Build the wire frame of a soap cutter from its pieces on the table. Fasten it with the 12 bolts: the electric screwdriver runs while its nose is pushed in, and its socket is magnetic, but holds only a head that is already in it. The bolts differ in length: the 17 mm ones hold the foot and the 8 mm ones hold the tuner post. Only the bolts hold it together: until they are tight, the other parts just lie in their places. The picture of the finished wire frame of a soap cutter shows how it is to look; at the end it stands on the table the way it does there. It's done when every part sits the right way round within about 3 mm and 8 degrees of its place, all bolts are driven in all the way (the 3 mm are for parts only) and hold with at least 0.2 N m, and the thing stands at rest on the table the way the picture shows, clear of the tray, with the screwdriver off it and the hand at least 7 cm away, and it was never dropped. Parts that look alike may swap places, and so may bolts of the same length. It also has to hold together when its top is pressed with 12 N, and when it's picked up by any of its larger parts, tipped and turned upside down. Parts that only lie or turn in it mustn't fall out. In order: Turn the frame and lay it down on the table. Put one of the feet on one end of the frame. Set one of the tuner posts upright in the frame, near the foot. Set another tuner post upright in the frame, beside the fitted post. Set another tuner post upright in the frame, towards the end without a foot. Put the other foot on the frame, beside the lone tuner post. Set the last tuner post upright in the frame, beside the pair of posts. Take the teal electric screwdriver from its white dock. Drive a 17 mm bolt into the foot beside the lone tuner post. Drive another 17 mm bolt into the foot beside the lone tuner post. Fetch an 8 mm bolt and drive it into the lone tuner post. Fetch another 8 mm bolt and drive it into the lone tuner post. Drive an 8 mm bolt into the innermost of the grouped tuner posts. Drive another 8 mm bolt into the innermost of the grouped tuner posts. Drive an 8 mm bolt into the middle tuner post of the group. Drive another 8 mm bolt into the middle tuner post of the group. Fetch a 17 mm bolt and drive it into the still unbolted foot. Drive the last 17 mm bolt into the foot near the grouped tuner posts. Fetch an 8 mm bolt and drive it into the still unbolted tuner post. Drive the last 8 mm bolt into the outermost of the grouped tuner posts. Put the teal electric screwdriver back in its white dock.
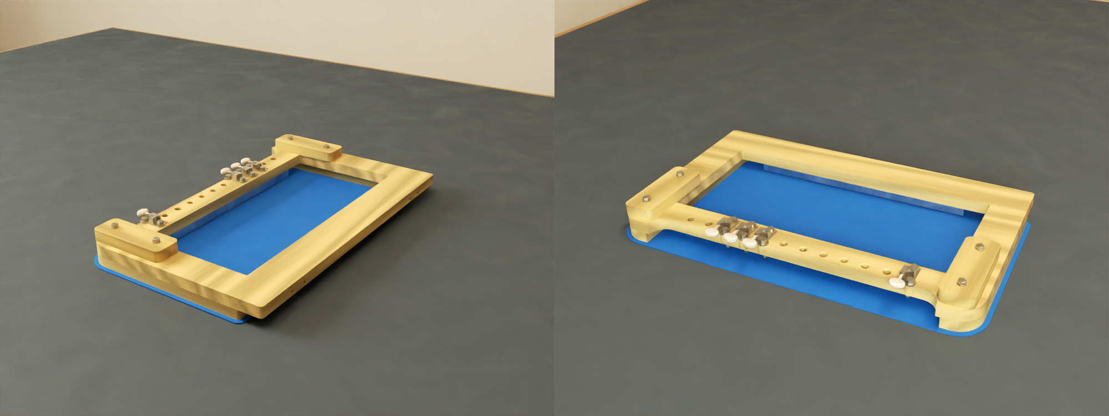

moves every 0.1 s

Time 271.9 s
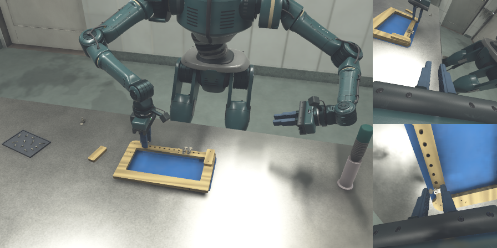C537 R465702487499600500475499403024e417631543 L573675485413535534530483594017e644642537

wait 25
R500502500
hold
hold
hold
R500503500
hold
hold
R500504500
hold
hold
hold
hold
hold
hold
hold
hold
hold
hold
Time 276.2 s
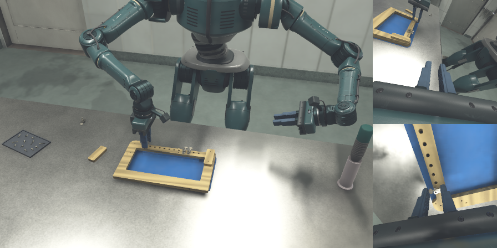C537 R465702487499600500475499403024e417632543 L573675485413535534530483594017e644642537

hold
R500503500500500500515
R500503500500500500509
hold
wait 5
R500499500
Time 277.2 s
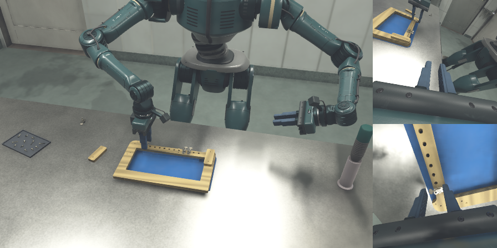C537 R465702487499600499475499403033e417632543 L573675485413535534530483594017e644642537

R499492500
R499484500
R500481500
R500484499
R501491500
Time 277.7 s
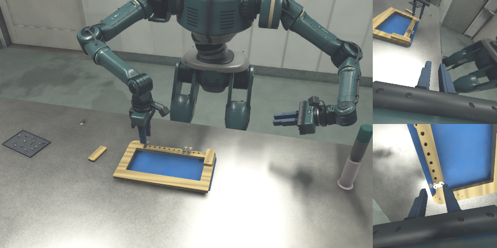C537 R465695487499600499475499403033e415629543 L573675485413535534530483594017e644642537

hold
R500500500
hold
hold
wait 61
R499500500500502500513
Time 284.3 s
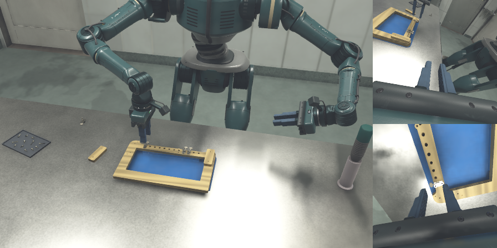C537 R465695487499600500474499403034e415628543 L573675485413535534530483594017e644642537

R497500499500504500500
R493499499500508500500
R489499498500513500500
R484498497500519500500
R480498497500524500500
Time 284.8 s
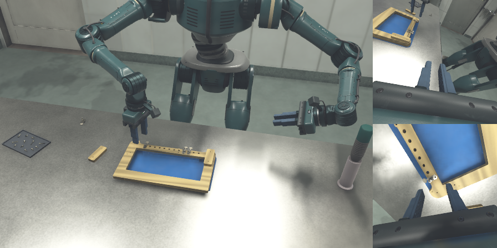C537 R460694485499600500451499413046e414628544 L573675485413535534530483594017e644642537

R476497496500529500500
R473497496500532500500
R472497496500533500500
R471496495500534500500
R471496495500534500500
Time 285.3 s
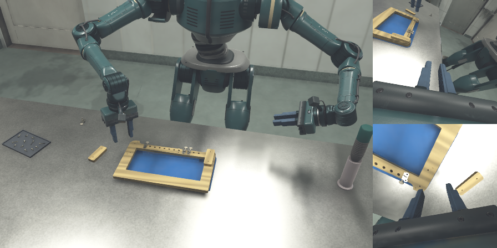C537 R445692482499600501410500457046e410628549 L573675485413535534530483594017e644642537

R472496495500534500500
R472497495500533500500
R472497495500533500500
R473497495500532500500
R475497496500530500500
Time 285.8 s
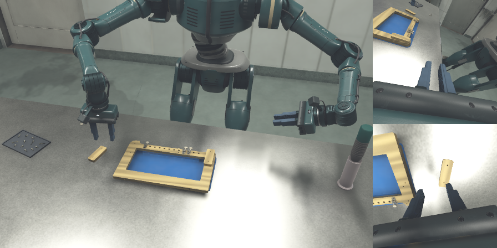C537 R429690478501600501402500517046e408627551 L573675485413535534530483594017e644642537

R478502496500526501500
R483510497500520501500
R490515498500513500500
R495517499
R499513500500501500500
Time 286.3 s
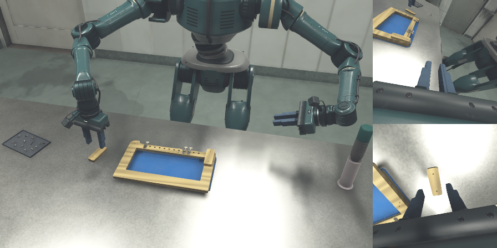C537 R422696477501600501410500543046e409629551 L573675485413535534530483594017e644642537

R500506500
hold
hold
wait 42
R500501500500500500496
R500505500500501500500
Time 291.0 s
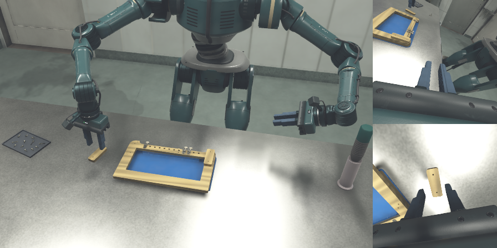C537 R422697477501600501410500543042e409630551 L573675485413535534530483594017e644642537

R500510500500502500500
R500517500500502500500
R500521500500502500500
R500518499
R500512500
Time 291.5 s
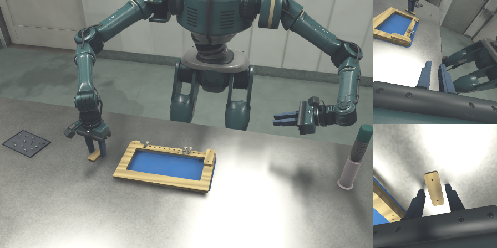C537 R422706477501600501411500546042e411633550 L573675485413535534530483594017e644642537

R500505500
hold
hold
R500500500500500500493
hold
